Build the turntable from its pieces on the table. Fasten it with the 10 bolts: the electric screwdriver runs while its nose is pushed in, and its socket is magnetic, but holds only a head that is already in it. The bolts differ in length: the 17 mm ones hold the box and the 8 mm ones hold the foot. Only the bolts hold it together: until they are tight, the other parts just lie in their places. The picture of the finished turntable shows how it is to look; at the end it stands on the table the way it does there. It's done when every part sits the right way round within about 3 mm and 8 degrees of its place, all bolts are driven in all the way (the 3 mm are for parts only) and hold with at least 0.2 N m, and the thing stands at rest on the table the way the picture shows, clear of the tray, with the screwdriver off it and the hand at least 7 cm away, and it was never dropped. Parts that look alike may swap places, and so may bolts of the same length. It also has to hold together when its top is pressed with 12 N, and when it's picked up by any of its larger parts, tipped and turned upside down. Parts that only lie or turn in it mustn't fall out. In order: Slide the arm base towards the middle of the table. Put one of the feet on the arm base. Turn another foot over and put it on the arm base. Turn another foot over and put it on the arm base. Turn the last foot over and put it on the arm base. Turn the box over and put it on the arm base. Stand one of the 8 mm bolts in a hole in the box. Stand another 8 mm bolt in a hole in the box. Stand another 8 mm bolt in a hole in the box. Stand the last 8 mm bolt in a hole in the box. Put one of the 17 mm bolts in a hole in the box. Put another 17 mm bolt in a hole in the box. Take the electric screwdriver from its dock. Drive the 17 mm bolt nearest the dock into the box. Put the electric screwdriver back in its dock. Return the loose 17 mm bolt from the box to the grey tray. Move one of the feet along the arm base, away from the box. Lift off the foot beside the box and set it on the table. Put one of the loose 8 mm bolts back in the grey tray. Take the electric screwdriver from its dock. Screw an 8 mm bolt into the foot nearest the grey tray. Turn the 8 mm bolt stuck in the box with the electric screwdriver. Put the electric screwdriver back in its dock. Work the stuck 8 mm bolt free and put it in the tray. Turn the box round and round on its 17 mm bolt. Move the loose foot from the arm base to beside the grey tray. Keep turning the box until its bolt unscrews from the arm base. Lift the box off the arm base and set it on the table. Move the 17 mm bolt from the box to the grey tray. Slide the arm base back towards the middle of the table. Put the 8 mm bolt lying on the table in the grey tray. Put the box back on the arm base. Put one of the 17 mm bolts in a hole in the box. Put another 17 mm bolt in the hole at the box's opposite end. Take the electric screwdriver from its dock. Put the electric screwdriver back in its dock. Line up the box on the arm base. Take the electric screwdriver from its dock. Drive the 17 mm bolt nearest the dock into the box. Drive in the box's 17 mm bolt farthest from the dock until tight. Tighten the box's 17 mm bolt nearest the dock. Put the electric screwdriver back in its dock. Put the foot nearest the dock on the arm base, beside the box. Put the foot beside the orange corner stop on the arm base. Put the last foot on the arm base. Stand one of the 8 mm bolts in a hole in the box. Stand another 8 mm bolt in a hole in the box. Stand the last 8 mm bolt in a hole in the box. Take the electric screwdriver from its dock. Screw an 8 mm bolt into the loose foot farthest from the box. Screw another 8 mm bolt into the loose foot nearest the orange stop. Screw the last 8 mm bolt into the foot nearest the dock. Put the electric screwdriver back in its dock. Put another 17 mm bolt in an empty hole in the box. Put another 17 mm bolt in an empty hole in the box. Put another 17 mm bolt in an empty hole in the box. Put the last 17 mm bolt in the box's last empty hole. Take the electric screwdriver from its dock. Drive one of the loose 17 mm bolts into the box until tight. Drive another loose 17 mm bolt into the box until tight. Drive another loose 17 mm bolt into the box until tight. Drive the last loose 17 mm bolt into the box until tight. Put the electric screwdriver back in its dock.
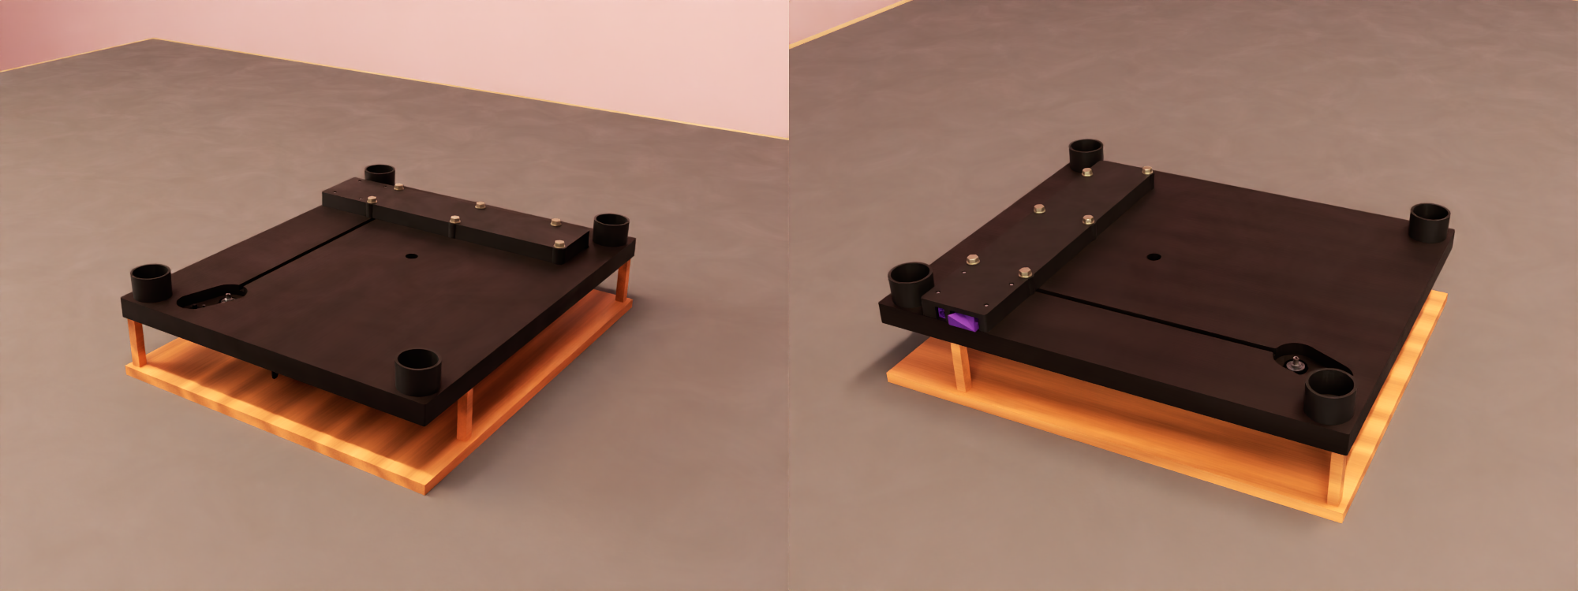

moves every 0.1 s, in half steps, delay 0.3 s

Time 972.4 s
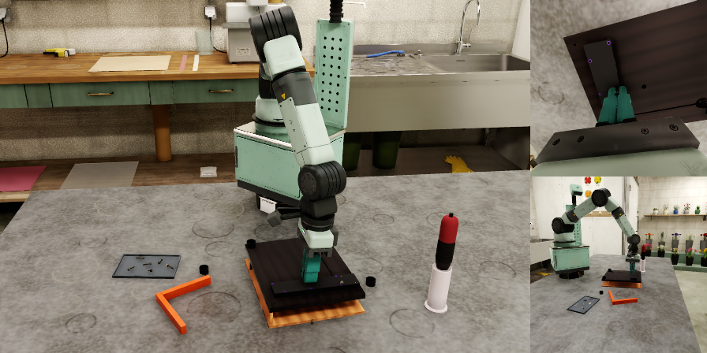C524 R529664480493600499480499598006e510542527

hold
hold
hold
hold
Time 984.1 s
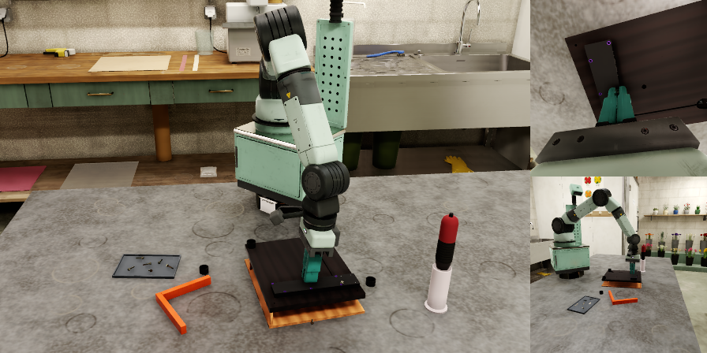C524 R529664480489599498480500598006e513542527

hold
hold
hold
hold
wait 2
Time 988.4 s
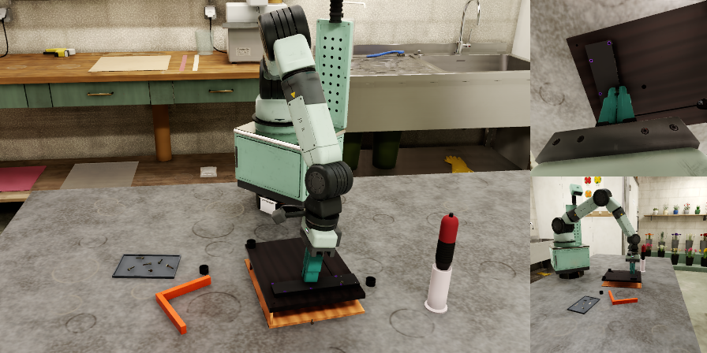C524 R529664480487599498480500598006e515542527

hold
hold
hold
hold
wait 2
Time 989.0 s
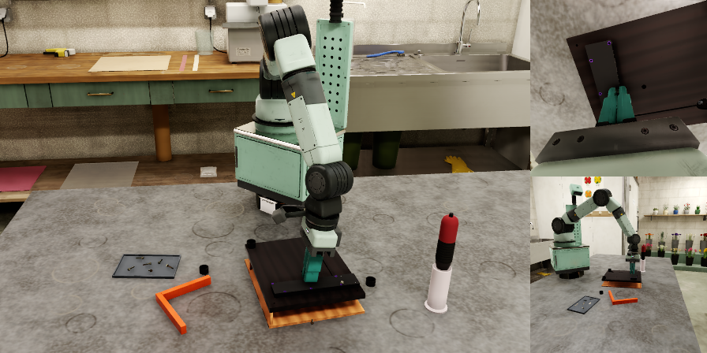C524 R529664480486599497480500598006e516542527

hold
R498504501500502504500
R498504501499502507500
hold
hold
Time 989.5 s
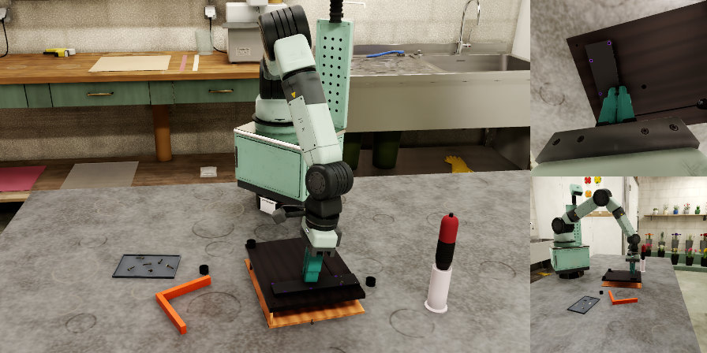C524 R529664480486599497480500598006e516542527

hold
hold
hold
hold
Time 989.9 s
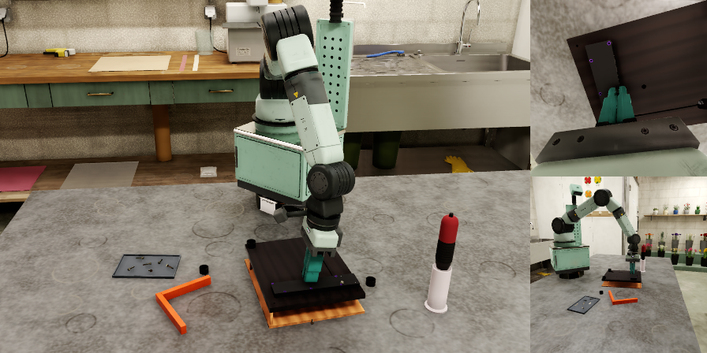C524 R529664480485599497480500598006e517542527

hold
hold
hold
R497504502501500502500
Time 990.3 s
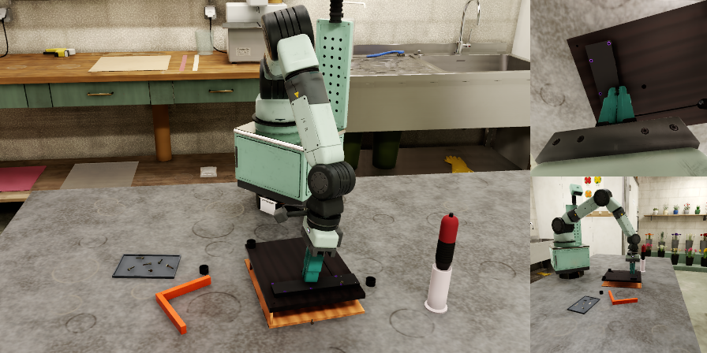C524 R529664480485599497480500598006e517542527

hold
hold
hold
hold
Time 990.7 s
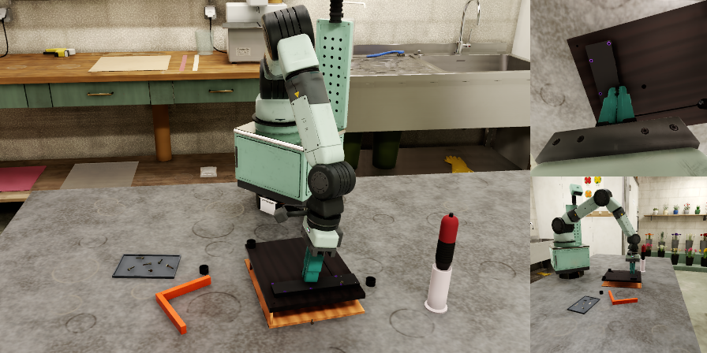C524 R529664480484599497480500598006e517542527

hold
hold
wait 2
R498504501500500504500
hold
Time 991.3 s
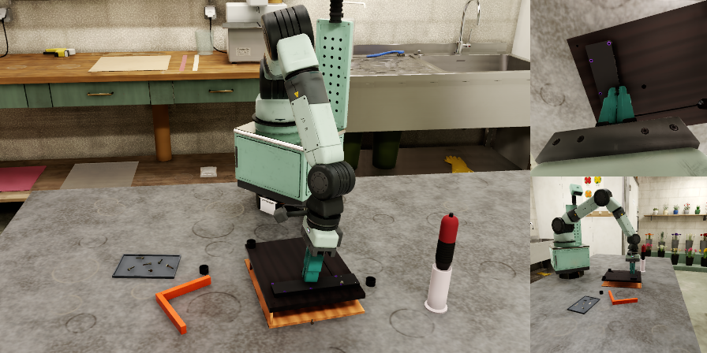C524 R529664480484599497480500598006e517542527

R498504501500500504500
hold
hold
hold
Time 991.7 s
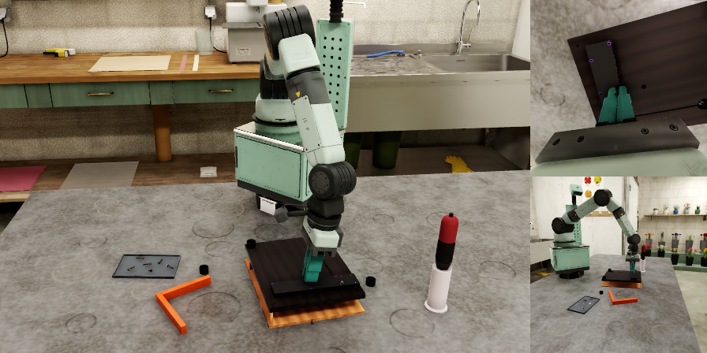C524 R529664480483599497480500598006e518542527

hold
hold
hold
hold
hold
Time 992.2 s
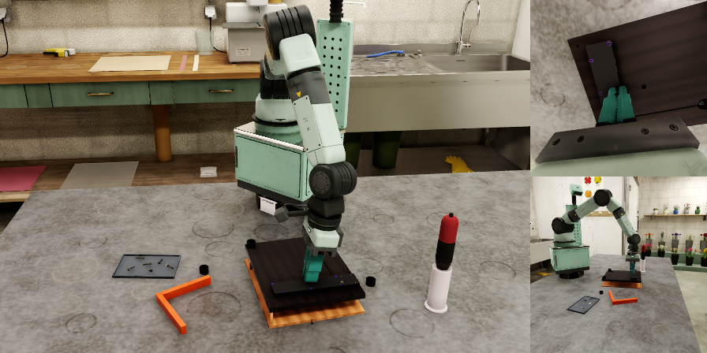C524 R529664480483599497480500598006e518542527

hold
hold
hold
hold
hold
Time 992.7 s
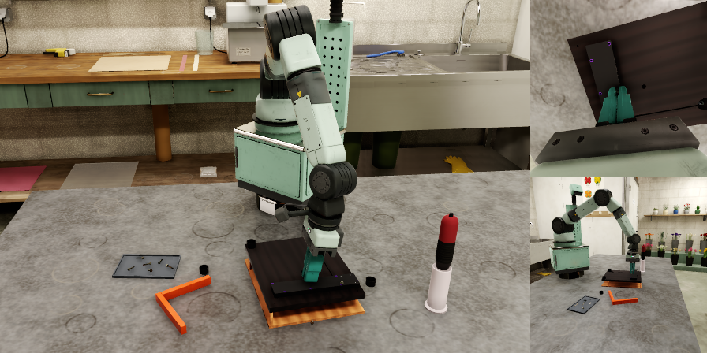C524 R529664480483599497480500598006e518542527

hold
hold
hold
hold
R498504501500500504500
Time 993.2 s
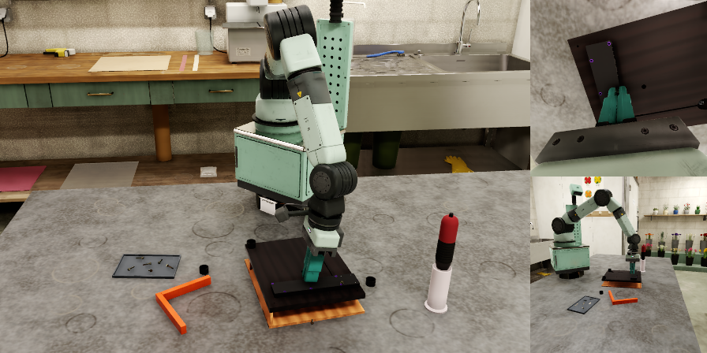C524 R529664480483598497480500598006e518541527

hold
R498504501500500504500
hold
hold
hold
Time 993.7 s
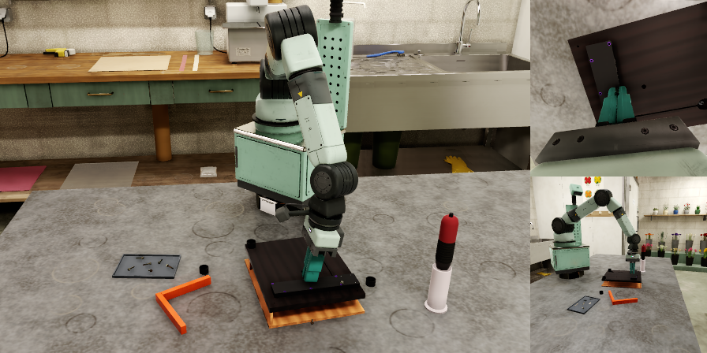C524 R529664480482598497480500598006e519541527

hold
hold
hold
hold
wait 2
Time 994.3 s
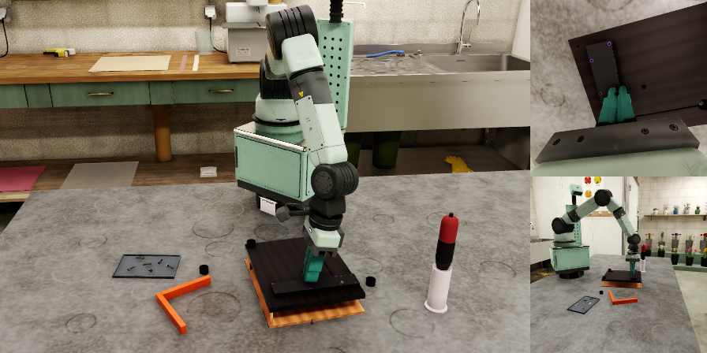C524 R529664480482598497480500598006e519541527

hold
hold
hold
hold
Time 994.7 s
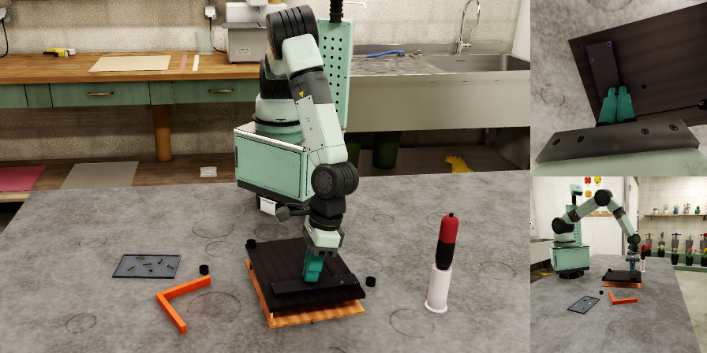C524 R529664480481598497480500598006e519541527

hold
hold
hold
hold
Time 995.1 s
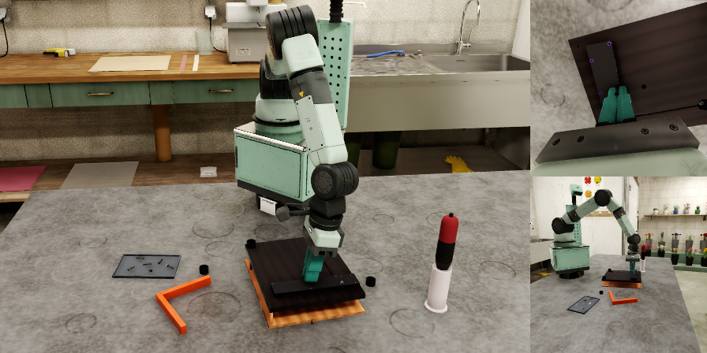C524 R529664480481598497480500598006e519541527

hold
hold
hold
hold
hold
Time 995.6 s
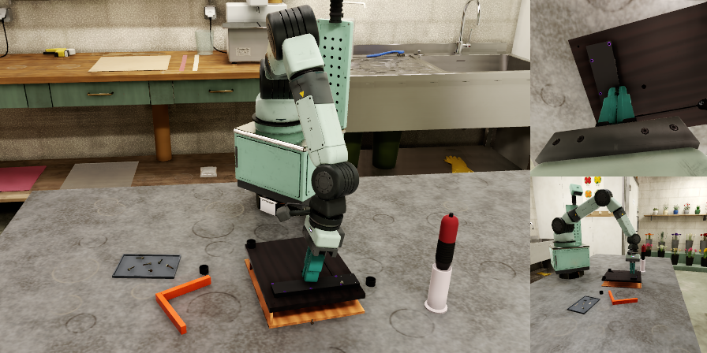C524 R529664480481598497480500598006e520541527

hold
hold
hold
hold
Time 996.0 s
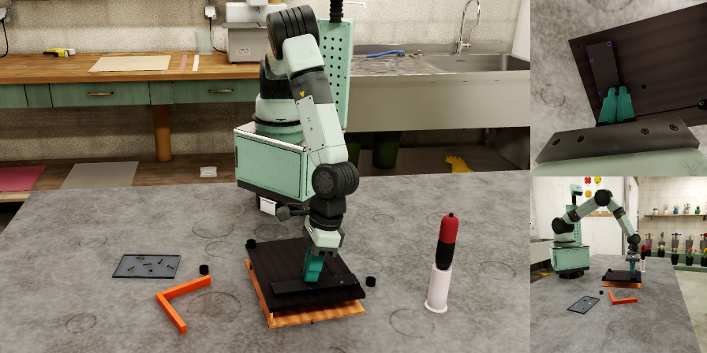C524 R529664480481598497480500598006e520541527

hold
hold
hold
hold
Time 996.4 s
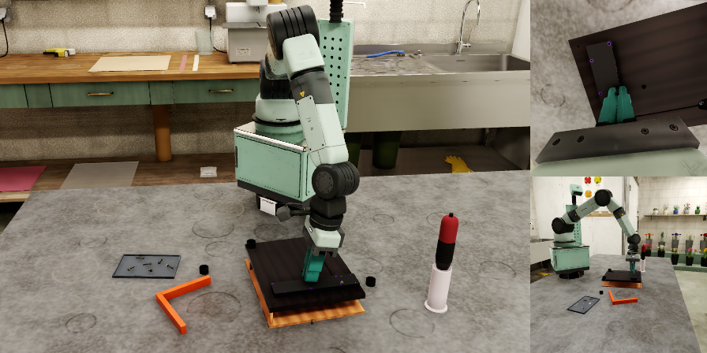C524 R529664480481598497480500598006e520541527

hold
hold
hold
hold
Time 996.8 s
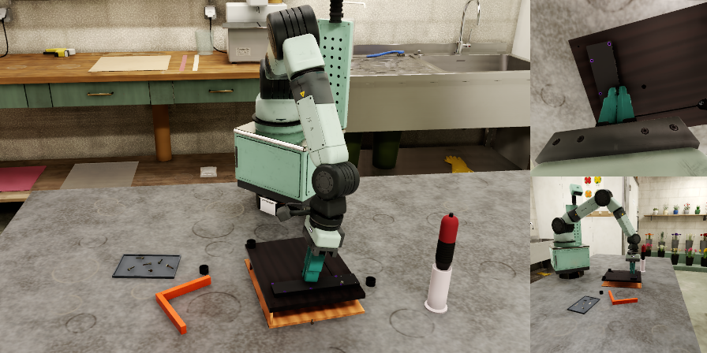C524 R529664480481598497480500598006e520541527

hold
hold
hold
hold
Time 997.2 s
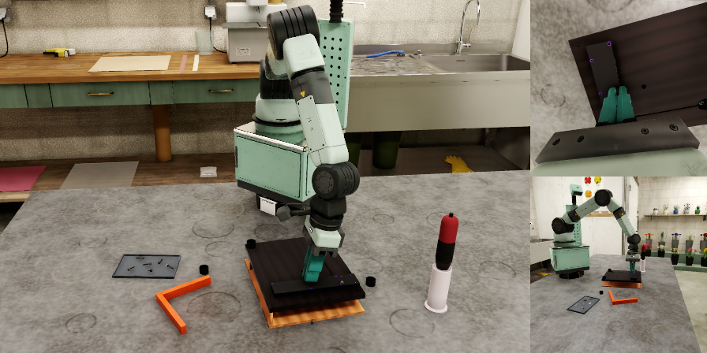C524 R529664480481598497480500598006e520541527

hold
hold
hold
hold
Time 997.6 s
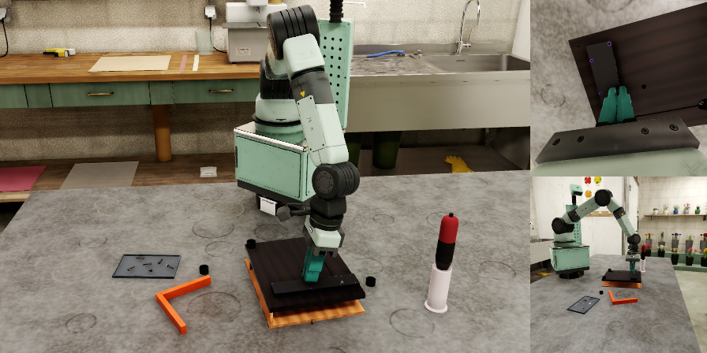C524 R529664480481598497480500598006e520541527

hold
hold
hold
hold
hold
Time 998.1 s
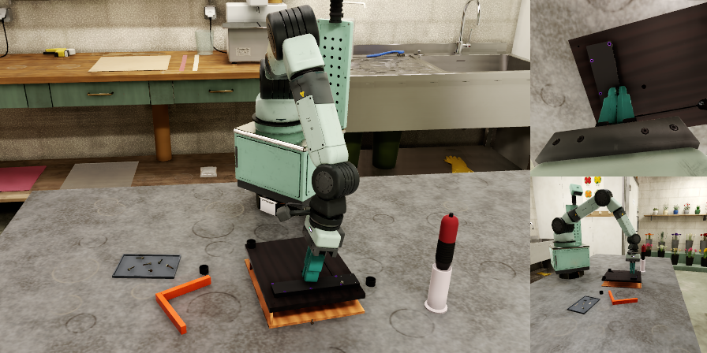C524 R529664480481598497480500598006e520541527

hold
hold
hold
hold
hold
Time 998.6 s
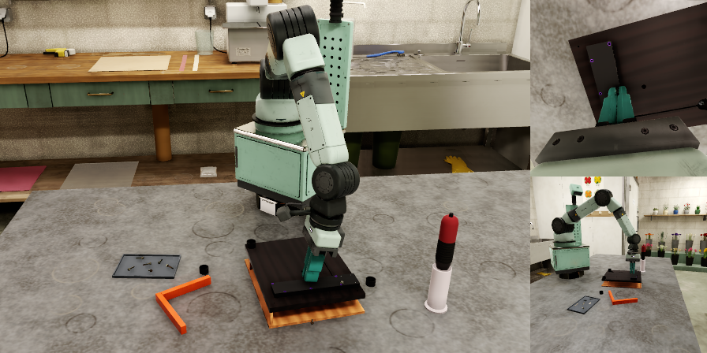C524 R529664480481598497480500598006e520541527

hold
hold
hold
hold
hold
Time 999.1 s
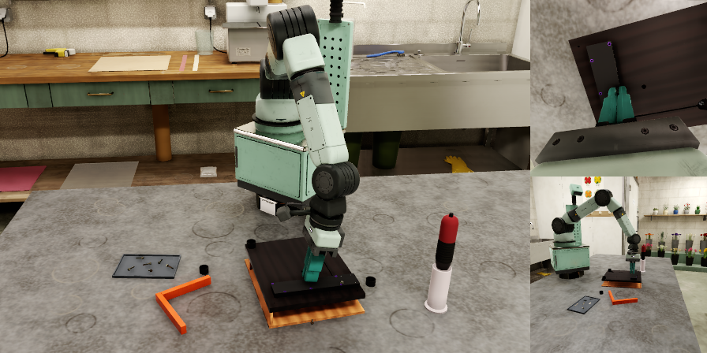C524 R529664480481598496480500598006e520541527

hold
hold
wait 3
R498502501501500502515
hold
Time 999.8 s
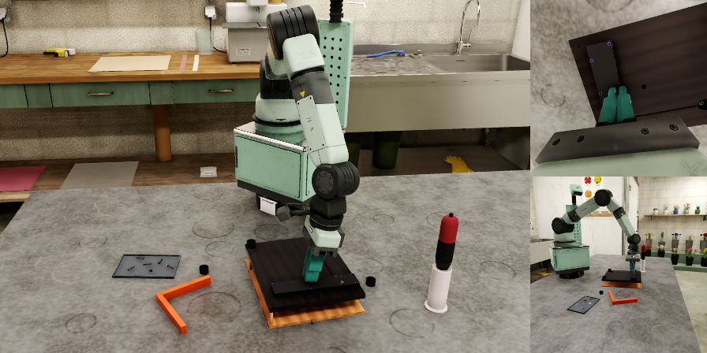C524 R529664480481598496480500598006e520541527

hold
hold
hold
R499500498
R499498498
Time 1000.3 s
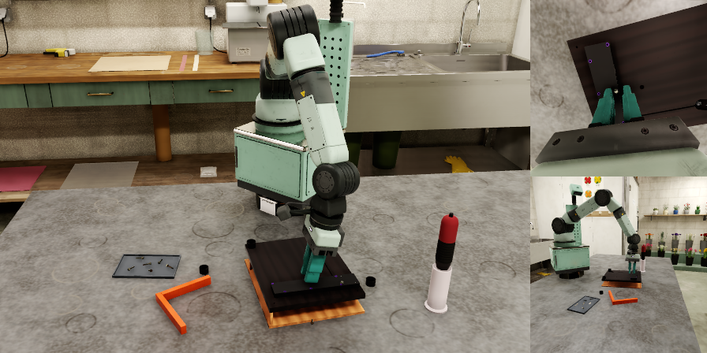C524 R529664481480598497480499598020e520541527

R500492500500500496500
R500486500501498490505
R500484500502496487500
R500484500504496486500
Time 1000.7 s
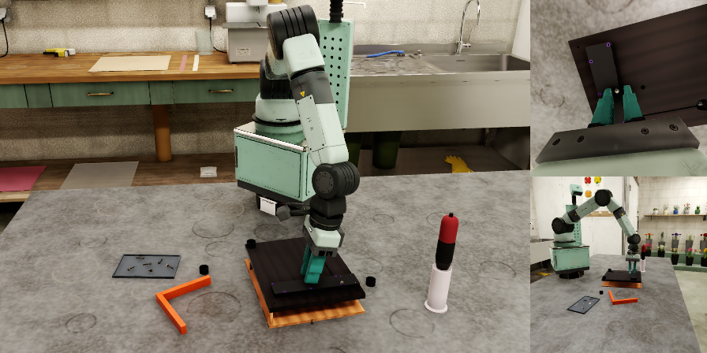C524 R529664480481598497480499598021e519541527

R500486500504496486497
R498486501504496486500
R498484501504496486500
R498484501503496485500
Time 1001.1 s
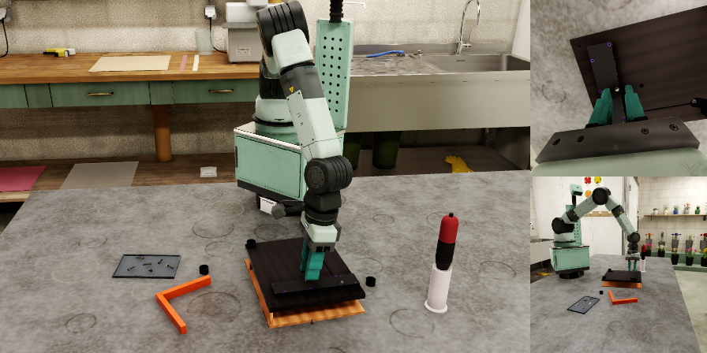C524 R529660481491600499477499597026e511539528

R499490498
R500496500
hold
hold
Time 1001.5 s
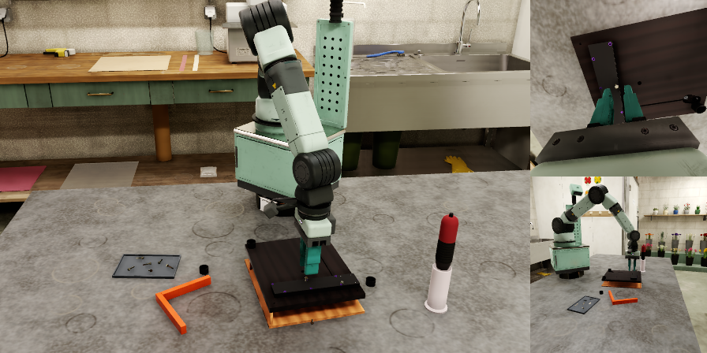C524 R529658481499600501475499597023e503539530

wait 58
R500502500500500500494
R502512499500504500500
R503522498500506500500
R503526498500506500500
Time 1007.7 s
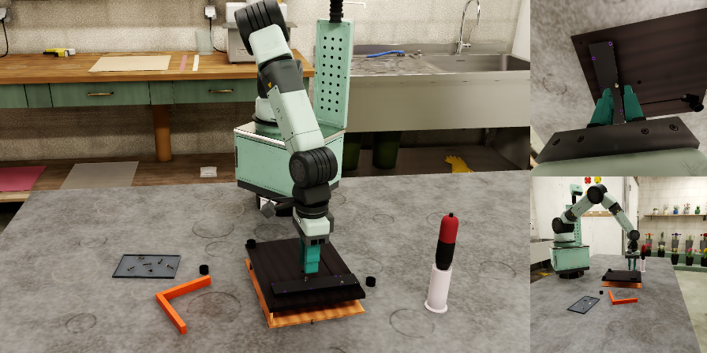C524 R529658481500600501475499597017e504539530

R503522498
R502518499500502500500
R502516499
R500510500
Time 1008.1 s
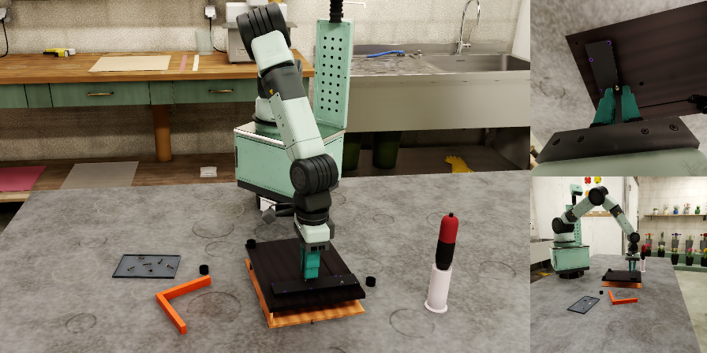C524 R529662480500600501478499598017e505542528

R500506500
hold
hold
R500500500499500498484
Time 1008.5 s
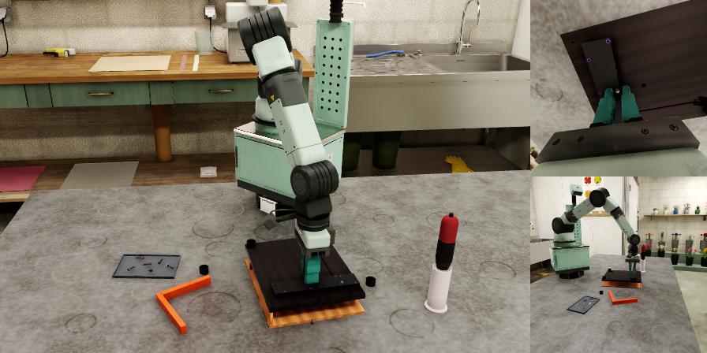C524 R529664480500600501479499598017e505543527

hold
R500500500500500500500
hold
hold
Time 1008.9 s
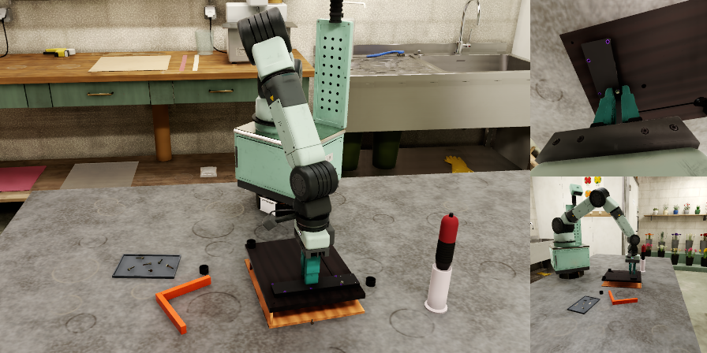C524 R529665480500600500479500598006e505543527

hold
hold
hold
hold
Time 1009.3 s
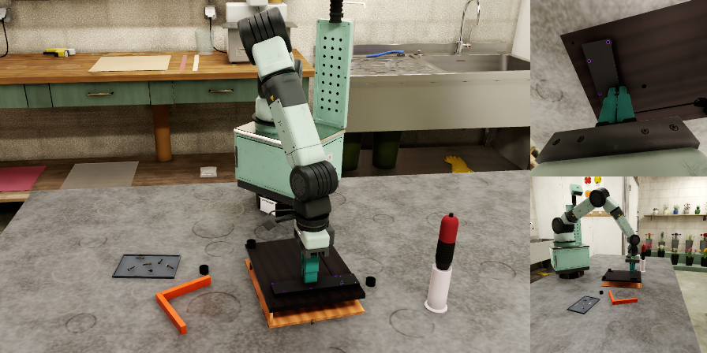C524 R529665480499600500479500598006e505543527

hold
hold
hold
hold
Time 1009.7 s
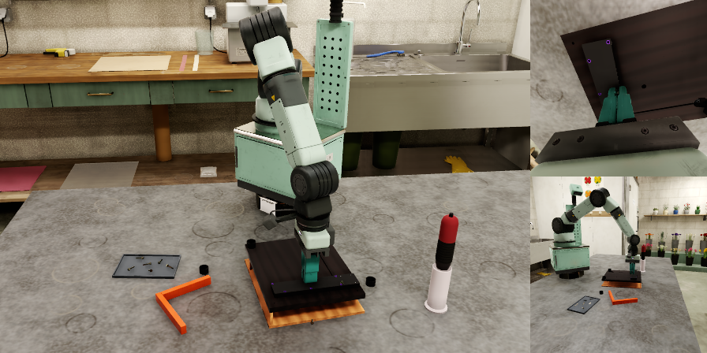C524 R529665480499600500479500598006e506543527

hold
hold
hold
hold
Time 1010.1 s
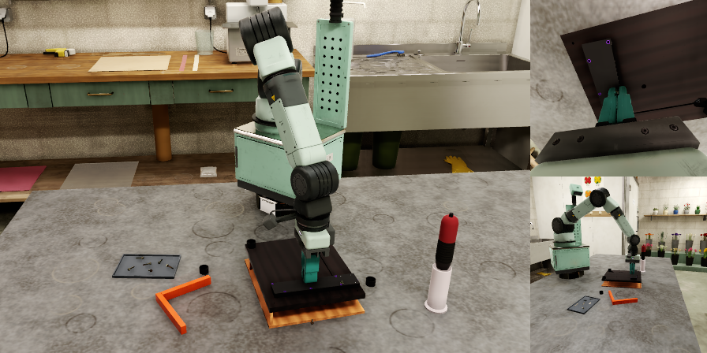C524 R529665480499600500479500598006e506543527

hold
hold
hold
hold
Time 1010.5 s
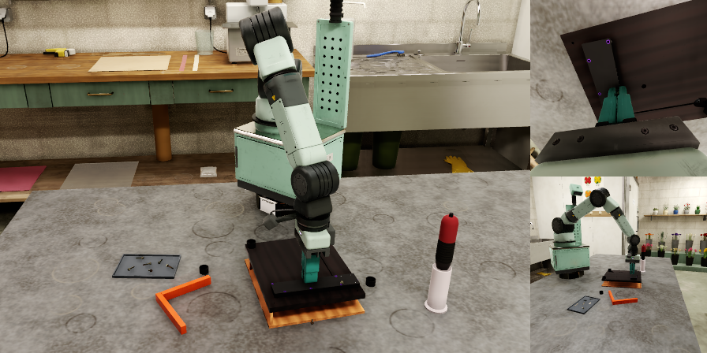C524 R529665480499600500479499598006e505543527

hold
hold
hold
hold
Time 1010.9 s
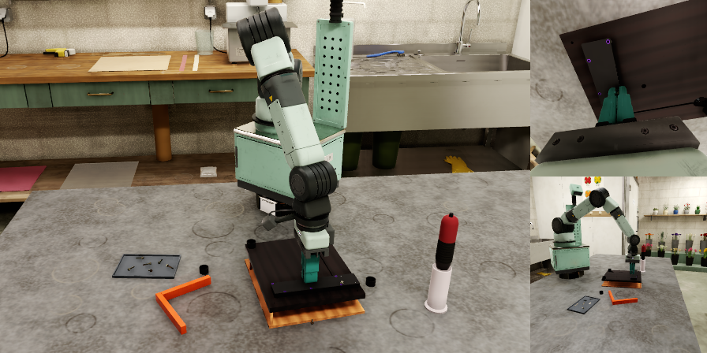C524 R529665480501600501479499598006e504544527

hold
hold
hold
hold
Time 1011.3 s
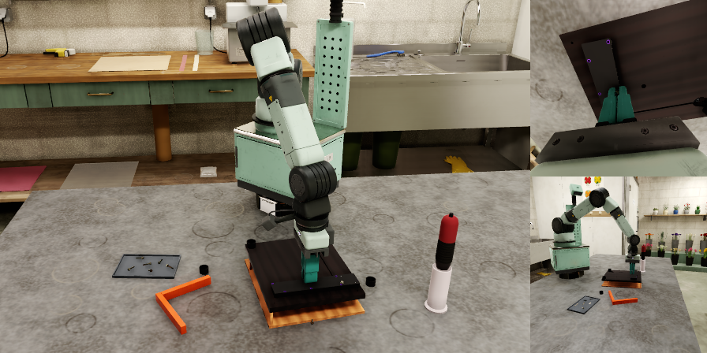C524 R529665480500600501479499598006e505544527

hold
hold
hold
hold
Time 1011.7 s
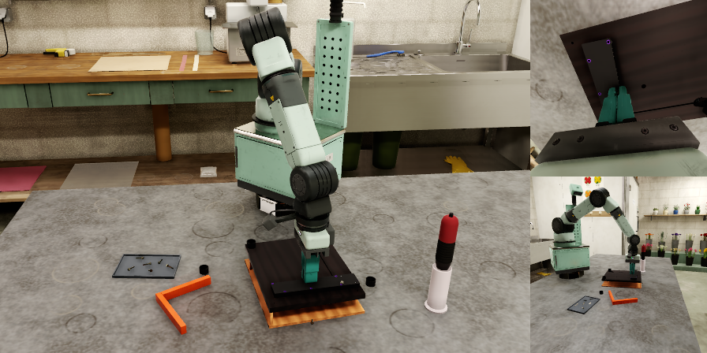C524 R529665480499600501479499598006e505543527

hold
hold
hold
hold
hold
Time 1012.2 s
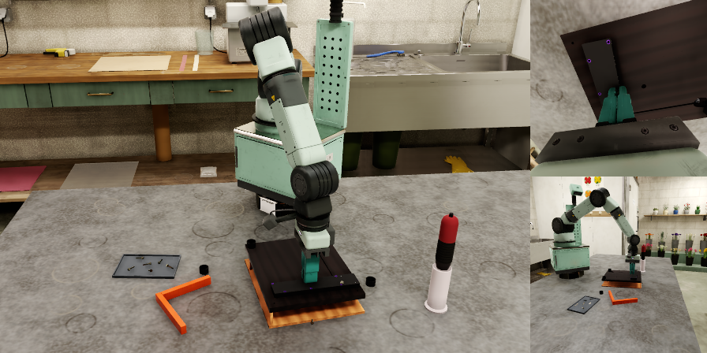C524 R529665480499600500479500598006e506543527

hold
R500500500500500500500
R500502500499500503500
hold
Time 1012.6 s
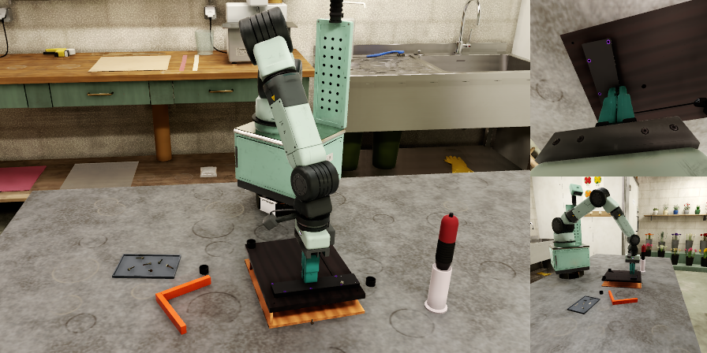C524 R529665480499600500479500598006e505543527

hold
hold
hold
hold
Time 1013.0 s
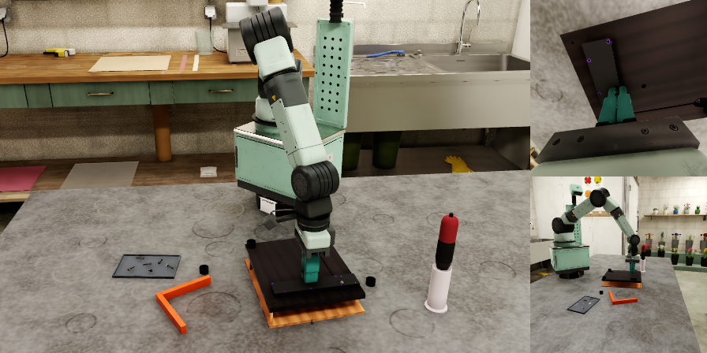C524 R529665480499600500479500598006e506543527

hold
hold
hold
hold
